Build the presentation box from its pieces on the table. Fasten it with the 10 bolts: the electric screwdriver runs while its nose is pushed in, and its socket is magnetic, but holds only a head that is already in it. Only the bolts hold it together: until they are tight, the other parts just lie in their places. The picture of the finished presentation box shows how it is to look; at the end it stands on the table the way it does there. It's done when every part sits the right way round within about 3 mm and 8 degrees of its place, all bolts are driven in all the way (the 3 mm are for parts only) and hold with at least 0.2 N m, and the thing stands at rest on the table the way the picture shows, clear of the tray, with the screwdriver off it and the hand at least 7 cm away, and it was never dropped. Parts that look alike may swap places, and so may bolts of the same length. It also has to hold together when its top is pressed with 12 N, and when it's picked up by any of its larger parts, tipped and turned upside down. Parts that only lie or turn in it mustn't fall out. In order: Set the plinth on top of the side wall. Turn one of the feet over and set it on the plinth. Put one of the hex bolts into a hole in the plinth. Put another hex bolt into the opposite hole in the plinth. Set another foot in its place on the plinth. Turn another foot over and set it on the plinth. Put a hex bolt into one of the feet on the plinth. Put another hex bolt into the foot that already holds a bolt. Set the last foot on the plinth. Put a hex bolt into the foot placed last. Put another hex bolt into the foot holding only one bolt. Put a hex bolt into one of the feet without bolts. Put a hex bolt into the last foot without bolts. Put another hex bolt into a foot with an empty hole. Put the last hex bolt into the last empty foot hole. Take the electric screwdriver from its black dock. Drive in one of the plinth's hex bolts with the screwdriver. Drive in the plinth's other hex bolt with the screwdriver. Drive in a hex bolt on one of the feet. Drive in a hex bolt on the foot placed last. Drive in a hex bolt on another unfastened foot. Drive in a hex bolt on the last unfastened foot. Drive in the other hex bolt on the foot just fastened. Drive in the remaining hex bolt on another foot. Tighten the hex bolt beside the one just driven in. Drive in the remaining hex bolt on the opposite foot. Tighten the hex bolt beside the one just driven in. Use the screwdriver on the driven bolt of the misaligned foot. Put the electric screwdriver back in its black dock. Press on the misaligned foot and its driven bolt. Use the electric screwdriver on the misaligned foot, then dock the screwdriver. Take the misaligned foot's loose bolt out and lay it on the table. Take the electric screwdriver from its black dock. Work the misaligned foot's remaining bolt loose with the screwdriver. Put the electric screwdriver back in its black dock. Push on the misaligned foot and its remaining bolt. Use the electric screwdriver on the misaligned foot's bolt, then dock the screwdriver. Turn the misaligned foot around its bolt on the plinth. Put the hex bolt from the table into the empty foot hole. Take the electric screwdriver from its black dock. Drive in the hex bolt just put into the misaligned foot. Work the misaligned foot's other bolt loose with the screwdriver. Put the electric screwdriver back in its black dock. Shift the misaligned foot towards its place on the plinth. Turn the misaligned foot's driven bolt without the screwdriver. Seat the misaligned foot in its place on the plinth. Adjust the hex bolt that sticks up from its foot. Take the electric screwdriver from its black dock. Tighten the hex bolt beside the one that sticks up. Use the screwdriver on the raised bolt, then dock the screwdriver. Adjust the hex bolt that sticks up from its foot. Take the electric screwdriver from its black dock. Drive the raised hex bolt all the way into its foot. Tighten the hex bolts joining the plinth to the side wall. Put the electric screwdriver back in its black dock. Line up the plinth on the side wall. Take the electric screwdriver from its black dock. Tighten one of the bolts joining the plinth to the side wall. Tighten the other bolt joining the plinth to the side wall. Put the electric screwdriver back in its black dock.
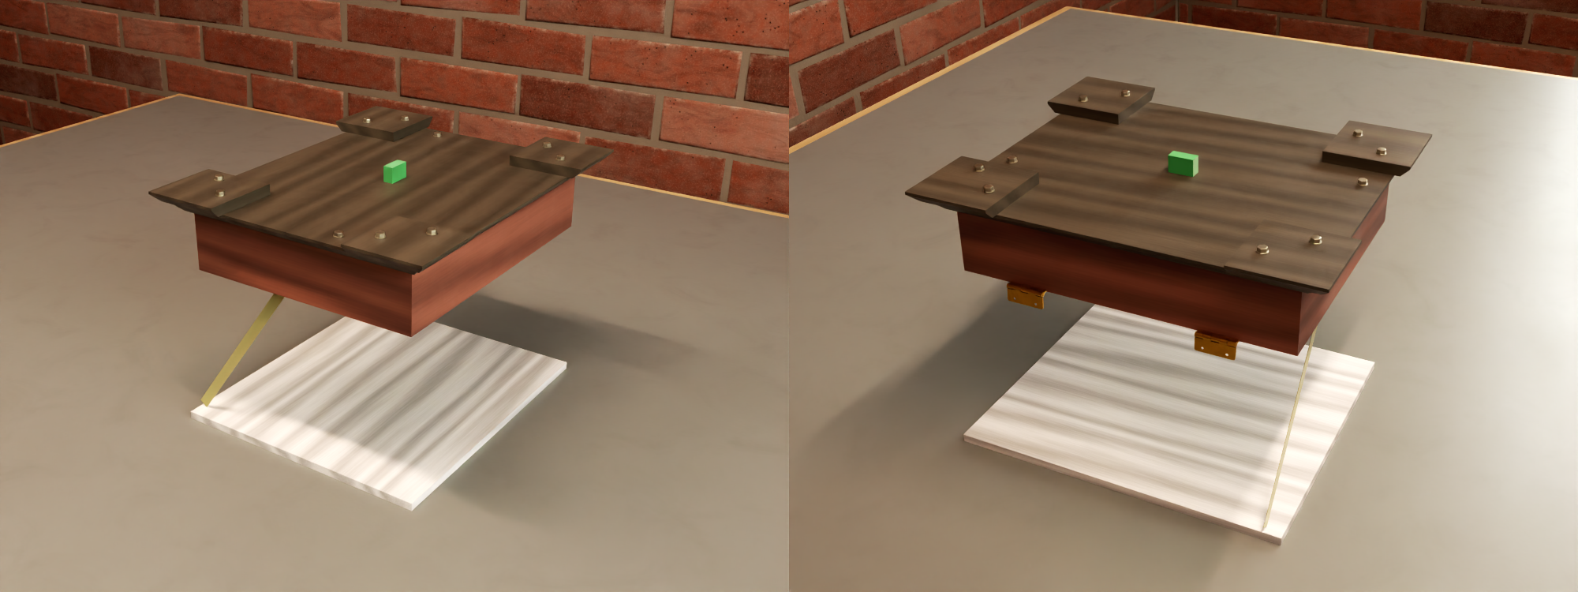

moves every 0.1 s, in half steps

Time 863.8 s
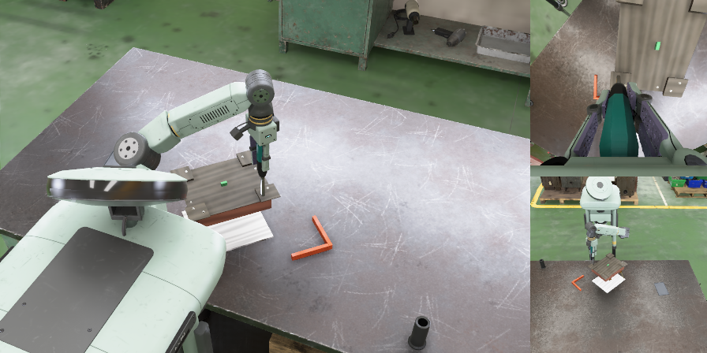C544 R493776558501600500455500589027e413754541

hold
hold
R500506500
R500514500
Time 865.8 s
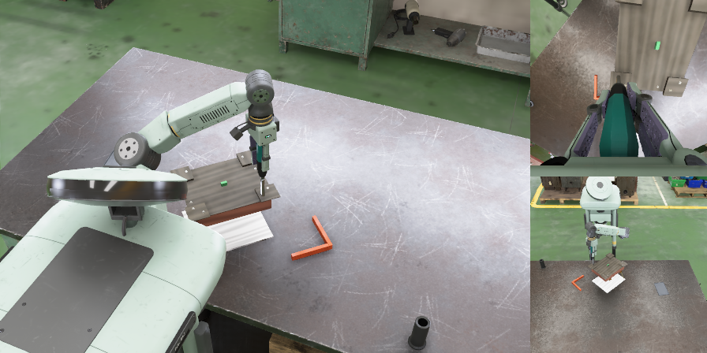C544 R493776557501600500455500590027e413755541

R500512500
R500494502
R500490502
hold
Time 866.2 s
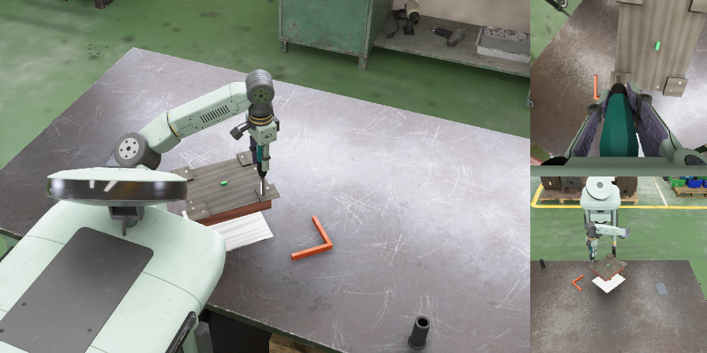C544 R493776558501600500455500589027e413755541

R500498500
hold
hold
hold
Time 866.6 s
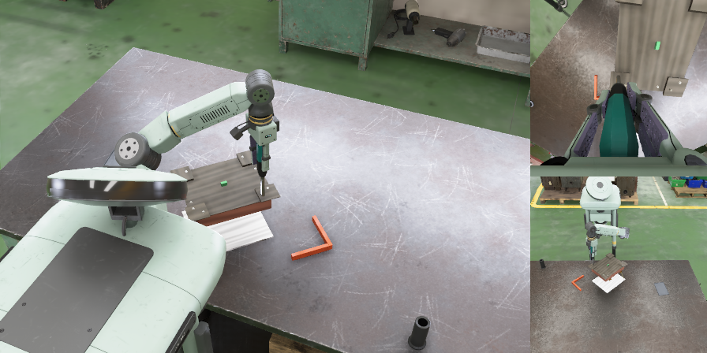C544 R493776558501600500455500590027e413755541

hold
hold
R500496500
R500494500
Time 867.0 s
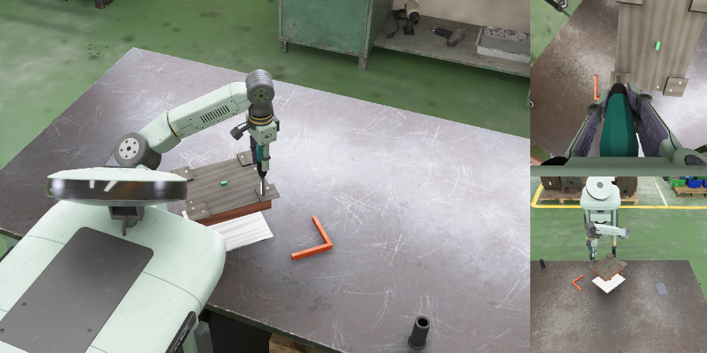C544 R493776558501600500455501590027e413755541

R500490500
hold
R500490498
R500494500
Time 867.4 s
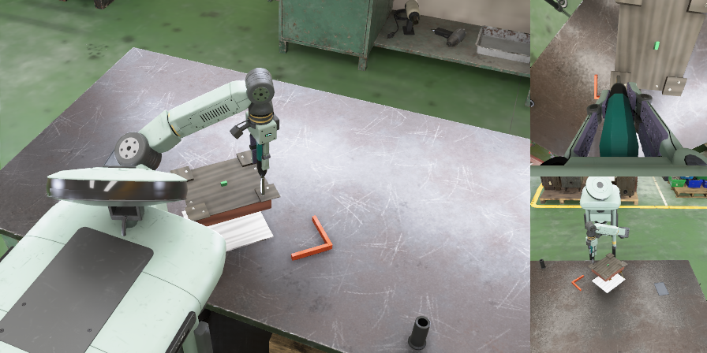C544 R493775558501600500455500590027e413754541

hold
hold
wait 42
R500496498500498500500
R498492498500494500500
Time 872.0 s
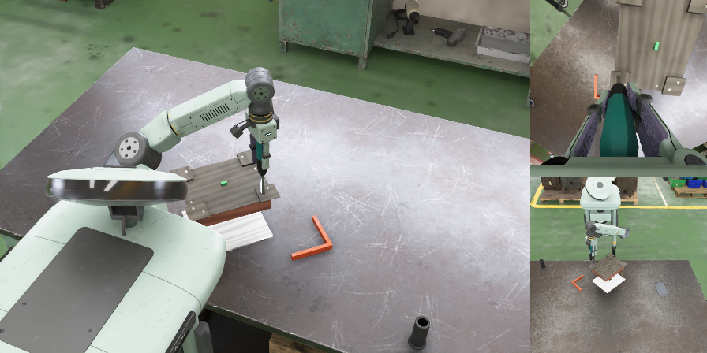C544 R493774558501600500455500589027e414754541

R498488500500486500500
R494486503500464500500
R492488503500438500500
R486492502500412500500e479462473
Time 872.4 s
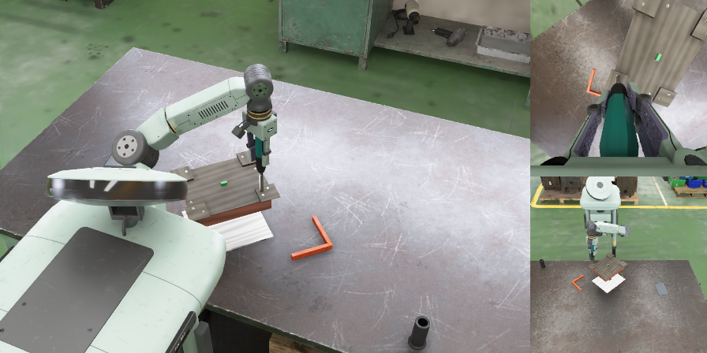C544 R492772558501600500429500571027e413751539

R482496503500394500500
R475498506500384500500
R471498509500382500500
R464498512500382500500e473478474
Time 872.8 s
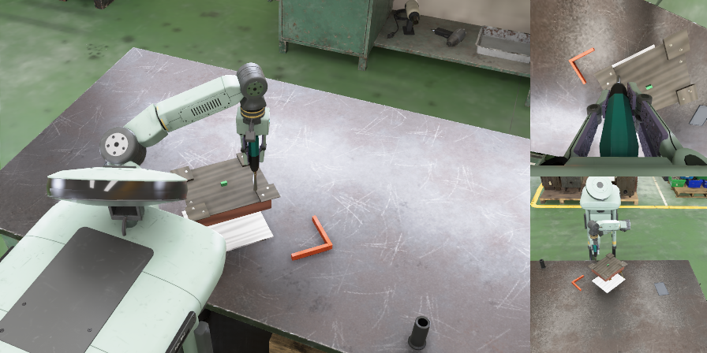C544 R487772559500600500400500497027e407742532

R460496513500382500500e470492481
R454498514500382500500e469502485
R448498515500382500500e468498481
R446498515500384502500e466500481
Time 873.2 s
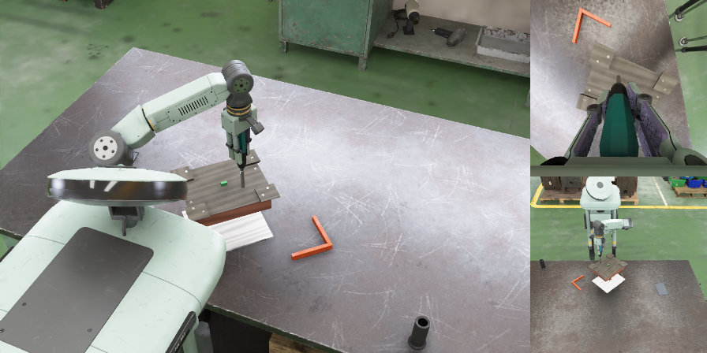C544 R477772563500600500435500424027e401742528

R444496518500384502500e468496477
R442498518500384502500e466500477
R438498519500382500500e463500474
R436498519500382500500e466502477
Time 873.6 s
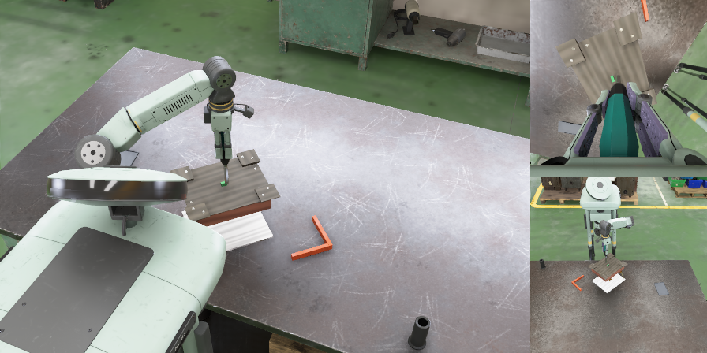C544 R467772566499600499502499400027e394741524

R438498519500382502500e469500475
R440498518500382502500e472500478
R440498518500382502500e474498476
R444496518500384502500e474502480
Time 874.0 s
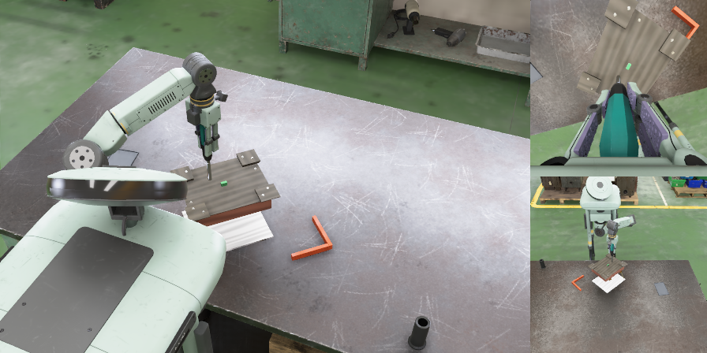C544 R452772571499600498582499442027e387742519

R446496517500384502500e476512488
R450496517502382502500e477520494
R454498516502382502500e480514489
R458498513500382502500e484512491
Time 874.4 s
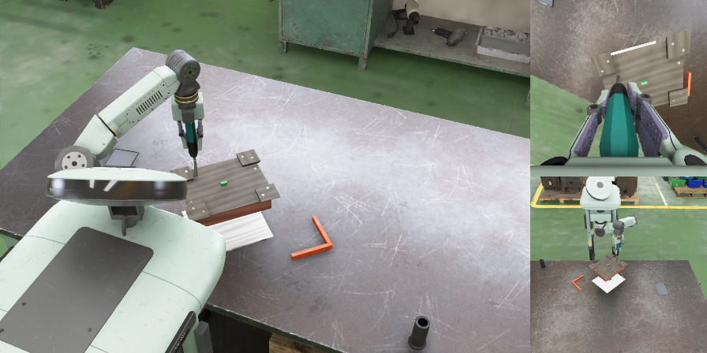C544 R442772574500600498597500523027e383744517

R464498512500382500500e486508490
R469498509500386500500e486506492
R475498506500384502500e490502491
R479498506500382502500e491504495
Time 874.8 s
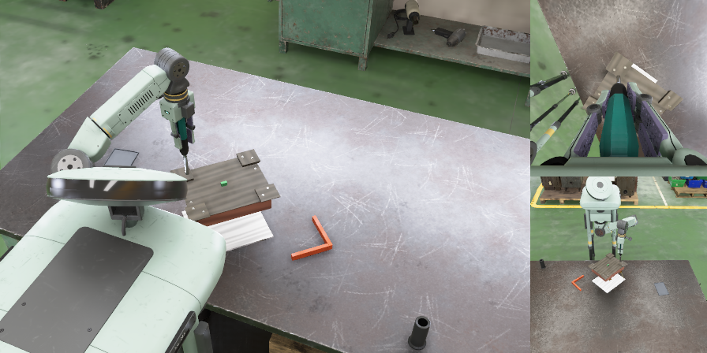C544 R437771576501600499558501581027e380746515

R485498505500384502500e493504495
R489498504500388502500e495502495
R490498502500398502500e498506498
R494498501500422502500
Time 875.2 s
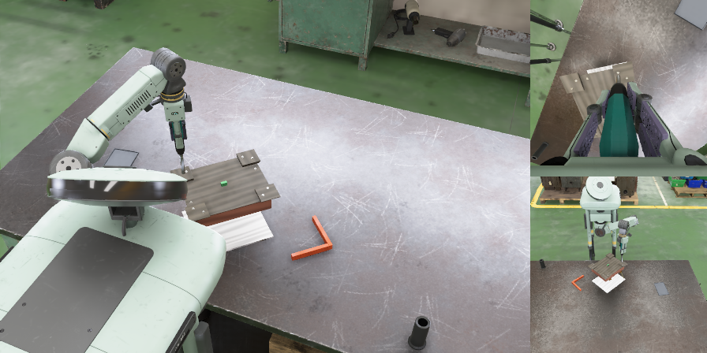C544 R434772577500600499483501599027e379747515

R496496501500448500500
R498496500502474500500e499496496
hold
R500500500500500500500
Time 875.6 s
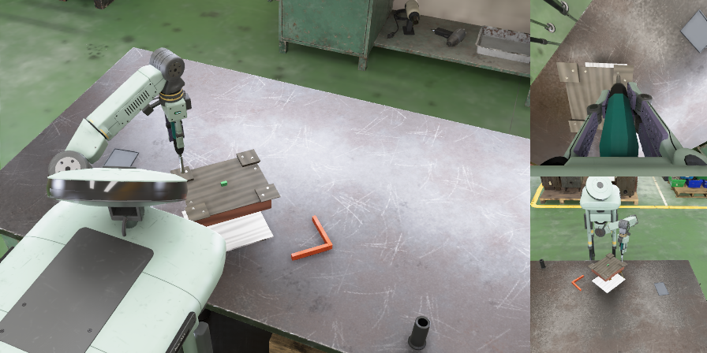C544 R433771577500600500460500592027e379746514

hold
hold
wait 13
R497498505
R493500509
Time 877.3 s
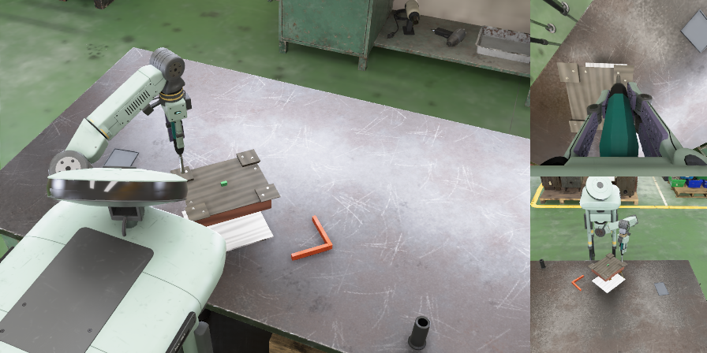C544 R433771577500600500461500592027e379746514

R490504514502500498500
R488506514
R490510510
R497512505
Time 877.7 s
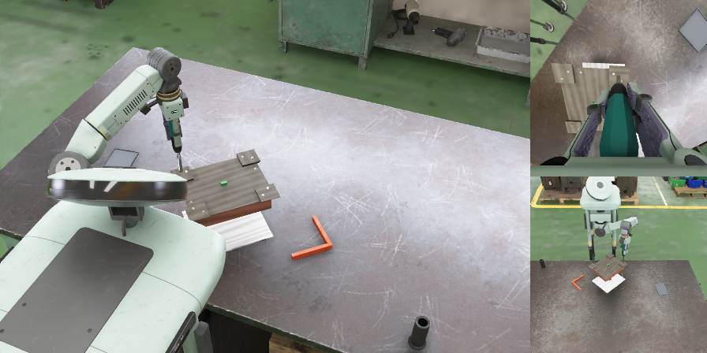C544 R431773580501600500461500592027e378747515

R500514502
R500512500
R500508500
R500504500
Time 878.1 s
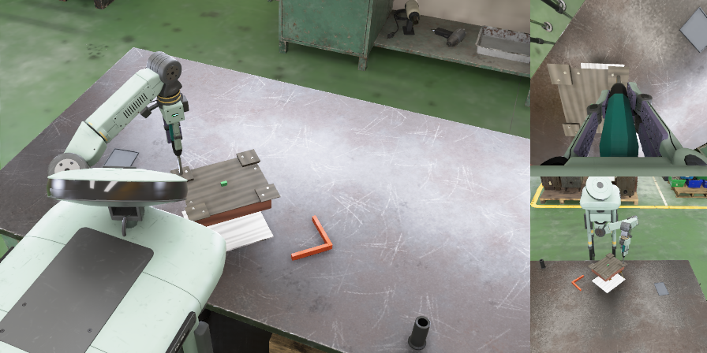C544 R431776580501600500461500592027e378749515

R502502500
hold
R500500500
hold
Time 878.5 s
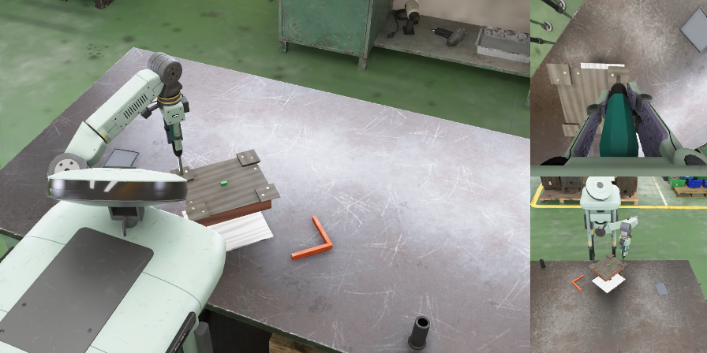C544 R431776580501600500461500592027e378749515

hold
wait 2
R500498500
R500496498
R500492498
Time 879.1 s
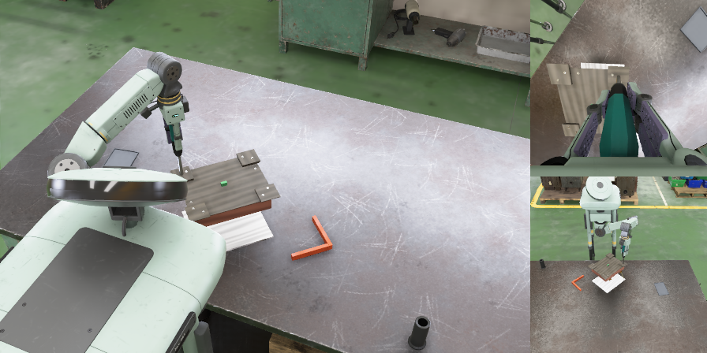C544 R431776580501600500461500592027e377749515

R500488498
R500486500
R500486500
R501490496
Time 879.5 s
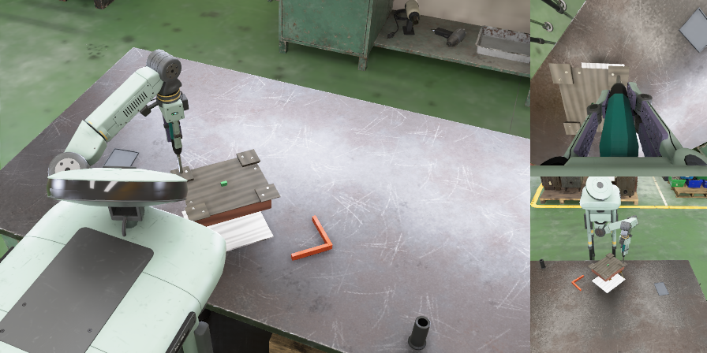C544 R431774580501600500460500592027e378748515

R501494492
R500496490
R500498490
R500498488
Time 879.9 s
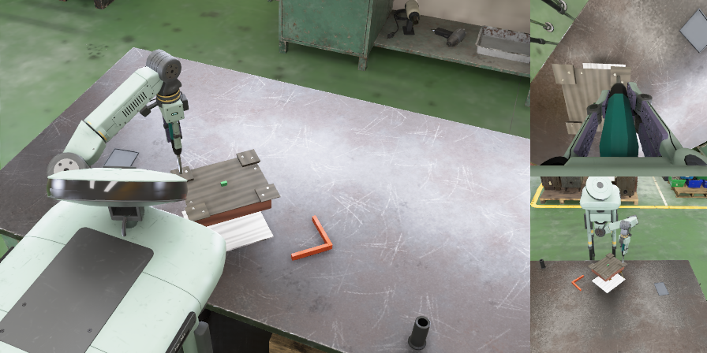C544 R431773578501600500461500592027e377747514

R500500488
R500500488
R501500492
R499500494
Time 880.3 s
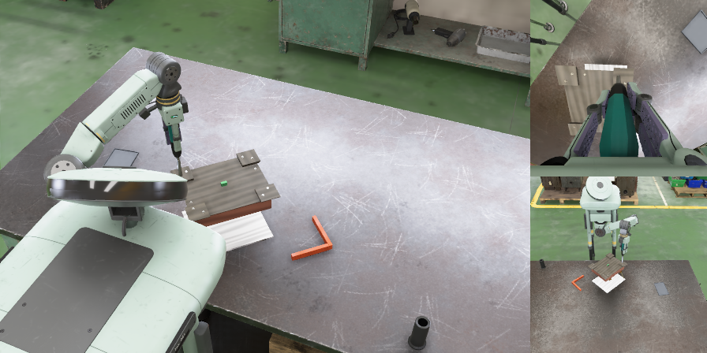C544 R431774576501600501461500592027e376747512

R500504498
R500506498
R500506500
R500506500
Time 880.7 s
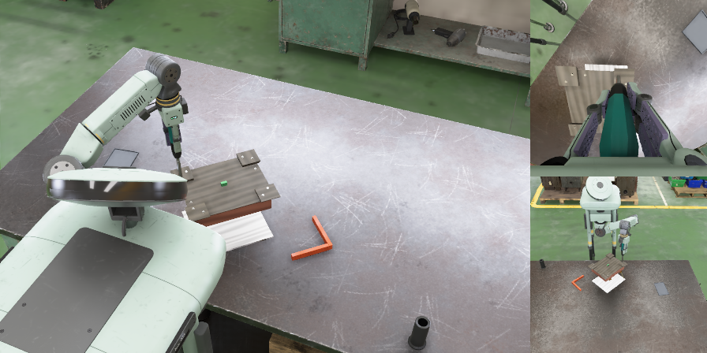C544 R431774576501600501461500592027e376748512

R500508500
R500510500
R500510500
hold
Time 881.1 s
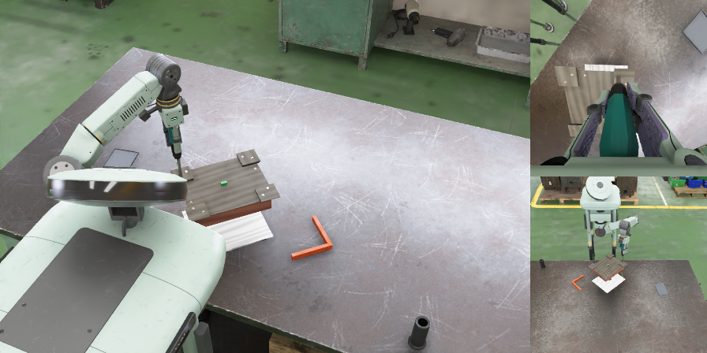C544 R431775575501600501461500592027e376748512

R500510502
hold
hold
hold
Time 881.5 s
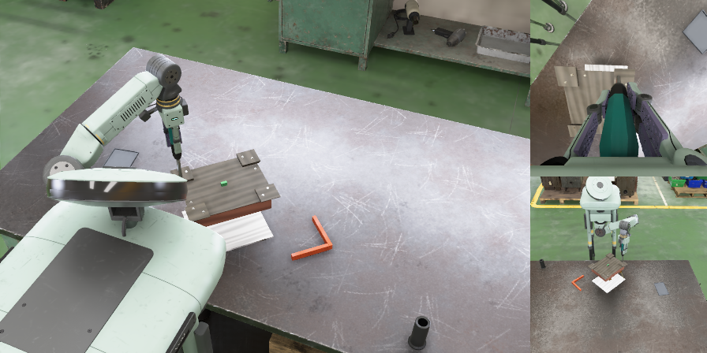C544 R431775575501600501461500592027e376748512

hold
R498508500
hold
hold
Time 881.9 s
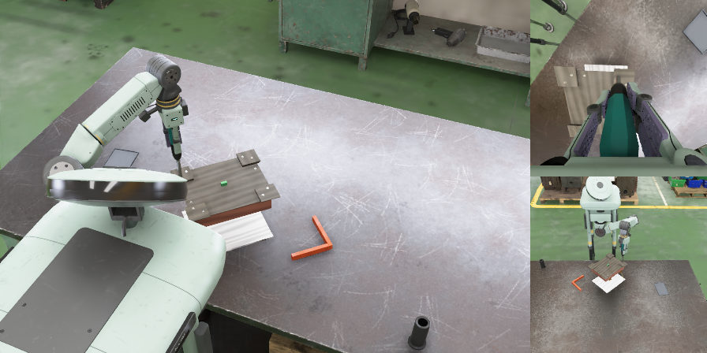C544 R431775575501600501461500592027e375748512

hold
hold
hold
R500508502
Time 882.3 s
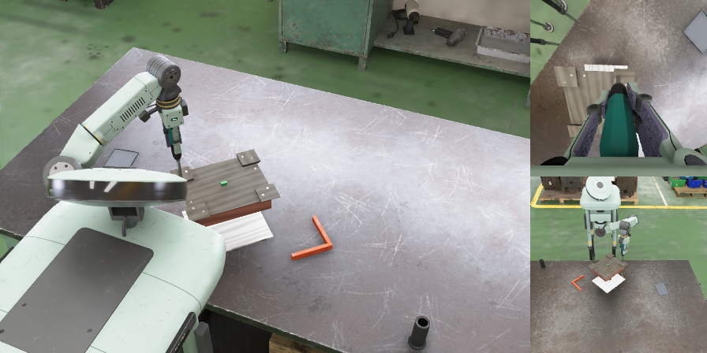C544 R431776575501600501461500592027e375748512

hold
hold
hold
hold
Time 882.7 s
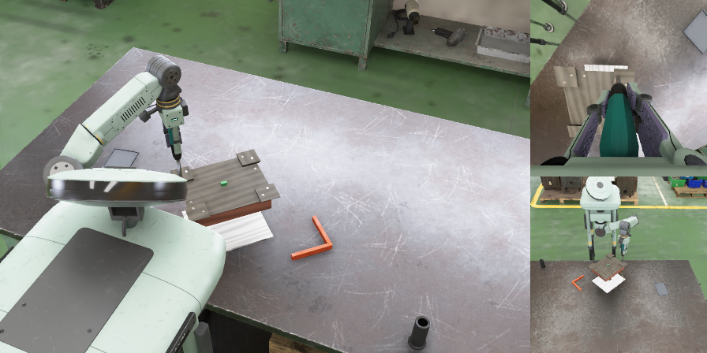C544 R431776576501600501461500592027e375748512

hold
R498508500
hold
hold
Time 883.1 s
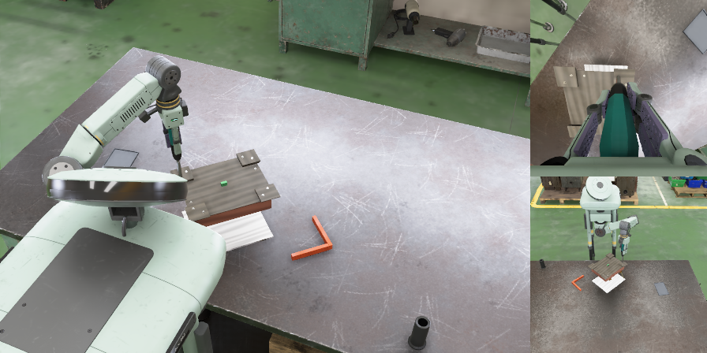C544 R431776576501600501461500592027e375748512

hold
hold
hold
hold
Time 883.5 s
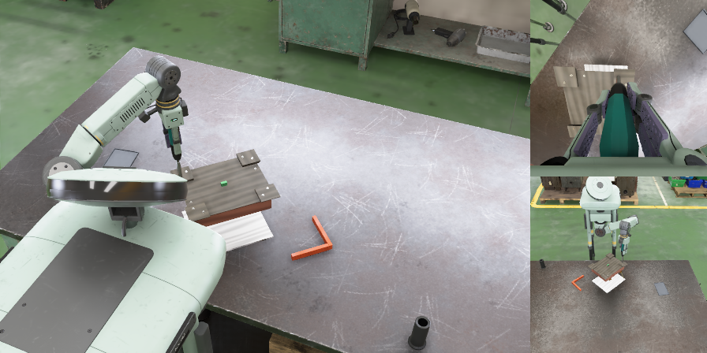C544 R431776576501600501461500592027e375748512

R500508500
hold
hold
R500502502
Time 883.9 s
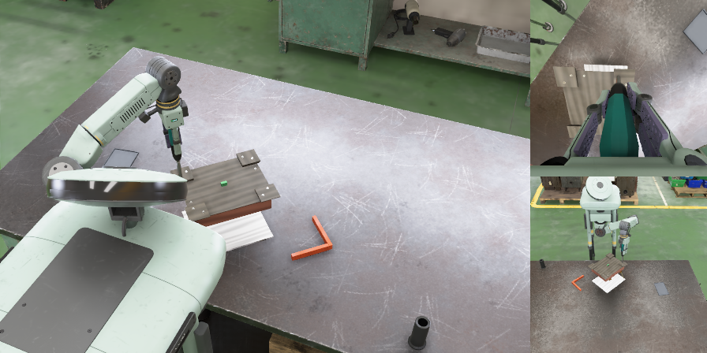C544 R431776575501600501461500592027e375749512

R500498502
R500498500
hold
hold
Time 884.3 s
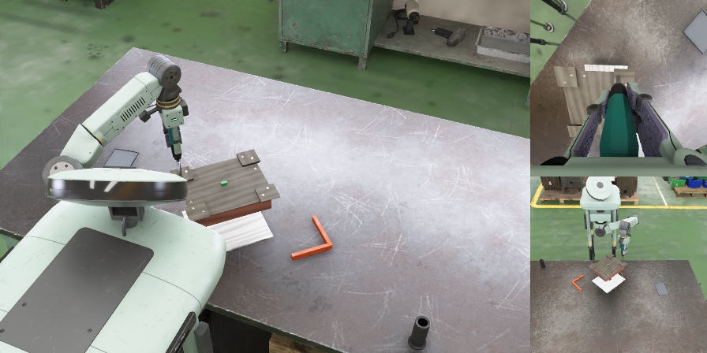C544 R431776576501600501461500592027e375748512

R500498500
hold
R500502500
R500512500
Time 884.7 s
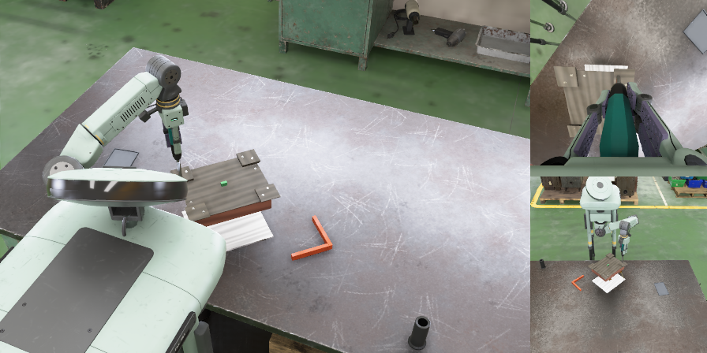C544 R431776576501600501461500592027e375748512

R500518500
hold
hold
hold
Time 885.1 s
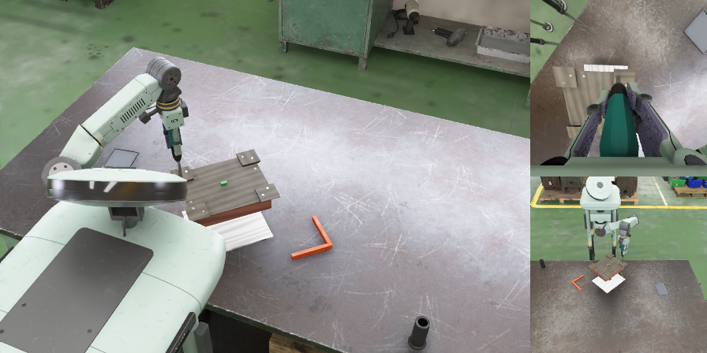C544 R431777575501600501460500592027e375749512

hold
hold
hold
R500502500
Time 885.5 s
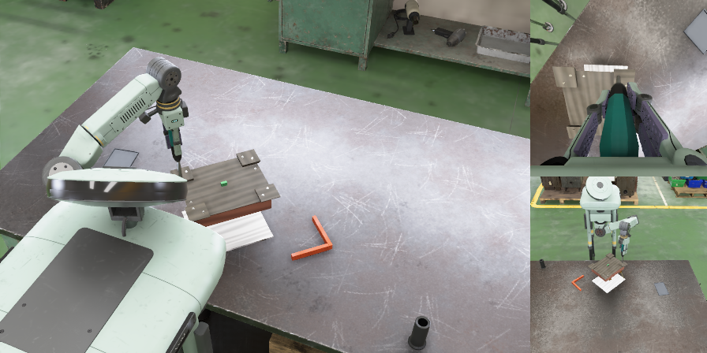C544 R431777575501600501460500592027e375749512

R500496500
R500494500
R500494500500516500500
R500498500500556500500
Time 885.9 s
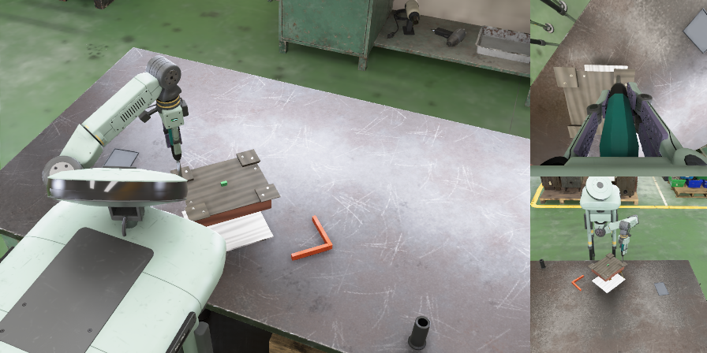C544 R431776576501600501464500593027e375748512

R500498500500594500500e497522517
R500500500500612500500e498516513
R500500500500614500500e501504506
R500498500500612500500e503502504
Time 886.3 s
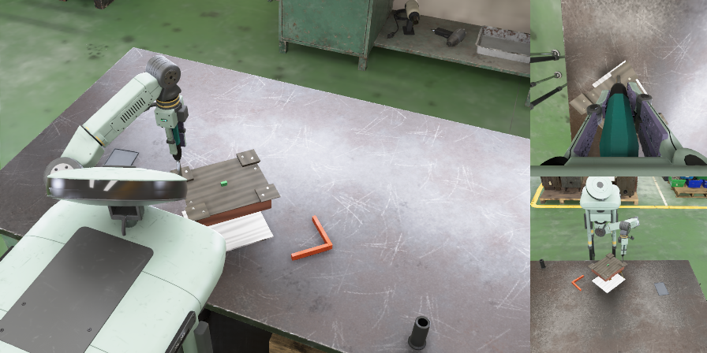C544 R431776576501600500534500594027e375752514

R500498500500612500500e502500502
R500498500500612500500e503502504
R500498498500610500500e502498502
R500498500500612500500e502500502
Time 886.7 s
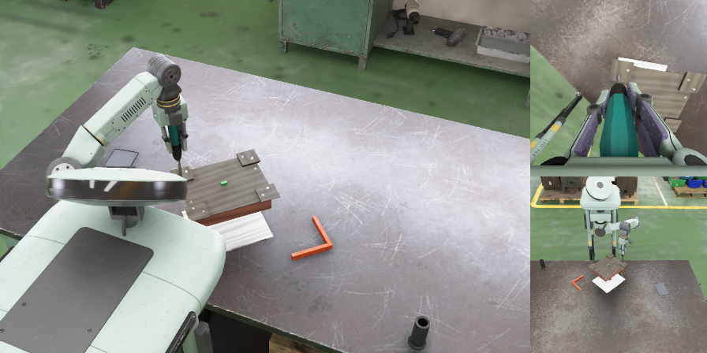C544 R431776576501600499591499542027e375752515

R500498500500614500500e502492498
R500498500500614500500e502500502
R500498498500612500500e502494498
R500498500500614500500e501504504
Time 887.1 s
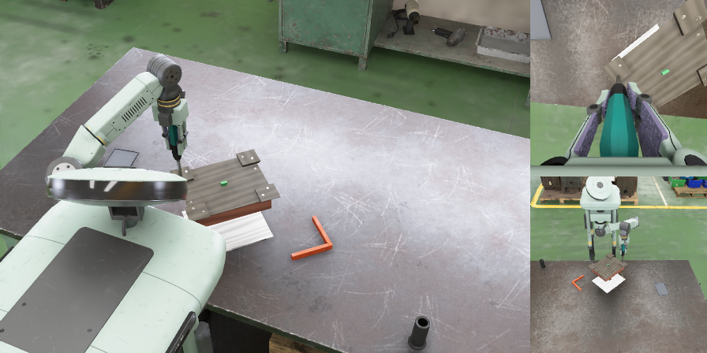C544 R431776576500600499593499463027e376752515

R500500500500614500500e500496498
R500500500500612500500e500504502
R498500500500612500500e502496498
R498498500500614500500e500504502
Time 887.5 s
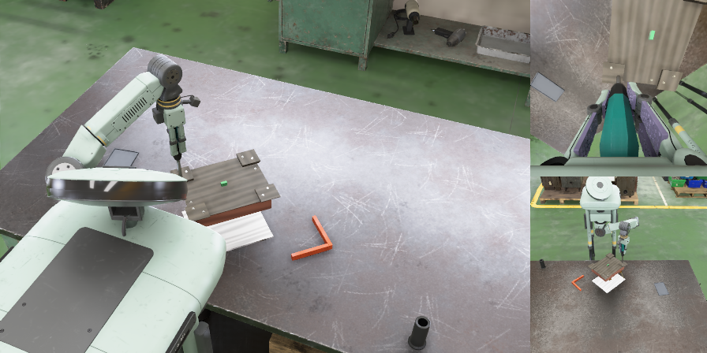C544 R431776575500600499538499408027e376752515

R500498500500614500500e500496498
R500498500500614502500e500502502
R500498500500614502500e499494496
R500498500500612502500e498504500
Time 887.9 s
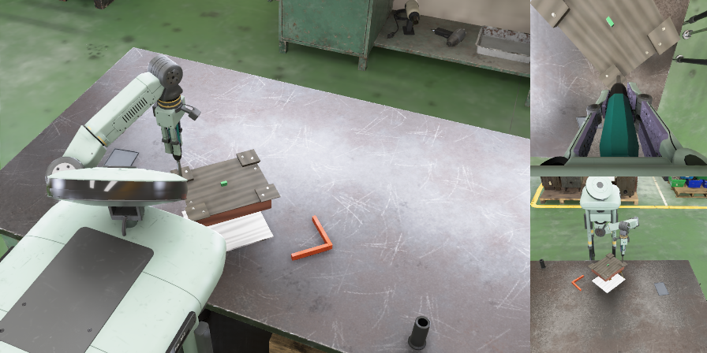C544 R431776575500600500460500408027e376752515

R500498500500614502500e499496496
R500498500500614500500e498504500
R500498500500612500500e497496494
R500498500500614502500e498504500
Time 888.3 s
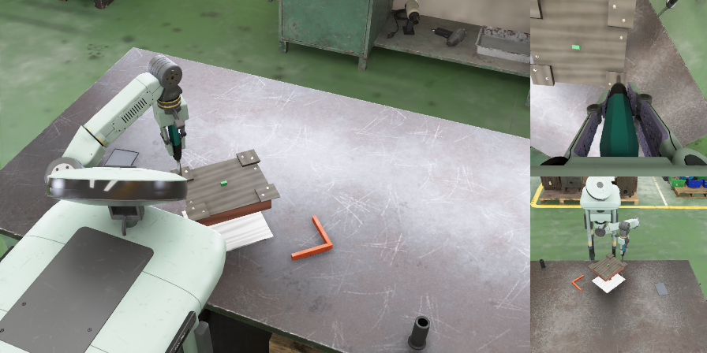C544 R431776575500600500406500465027e375752515

R500498500500614502500e499498496
R500500500500612500500e498506500
R500500500500594500500
R500500500500554500500
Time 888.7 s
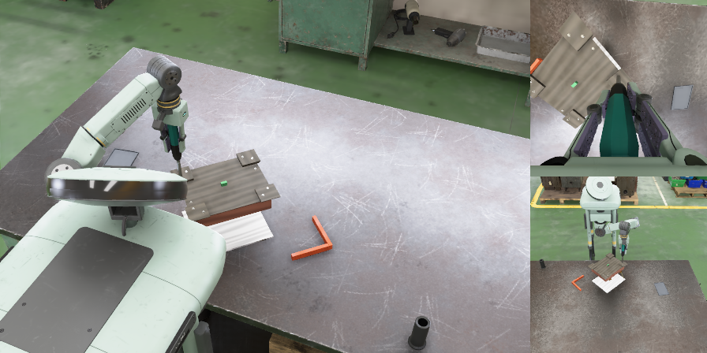C544 R431776576501600501408500540027e375754515

hold
hold
hold
hold
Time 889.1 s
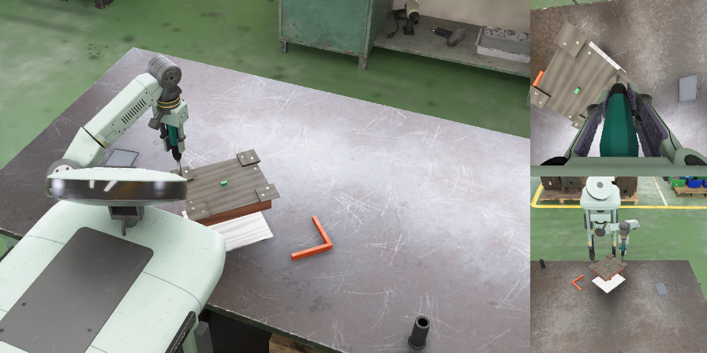C544 R431776576501600501412500547027e375754516

R500508500
R500516500
R500506500
R500492500
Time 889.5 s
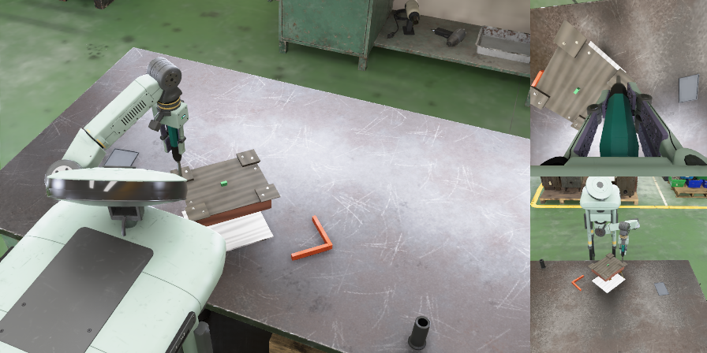C544 R431777575501600501412500547027e375755516

R500492500
R500498500
hold
R500500500
